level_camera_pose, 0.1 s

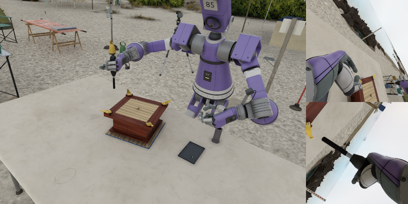R -240 371 984, -94 9 -33, 34 5 -94, 0, tips 12 51 117, 20 32 117, 7 41 72, -10 38 69. L 234 427 713, -69 17 71, 59 -43 68, 3, tips 17 -34 107, 18 -60 108, 6 -43 74, -10 -40 66. Base. Camera 763, 4 49 87, 100 -7 0
R440593496406509467534505406000t500500500i500500500m500500500r500500500 L559607428431517571559457568003t500500500i500500500m500500500r500500500 B500500500

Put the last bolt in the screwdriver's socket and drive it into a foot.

R440593496406510467534505406000t517518490i502491494m500500497r500501496 Lm500500499
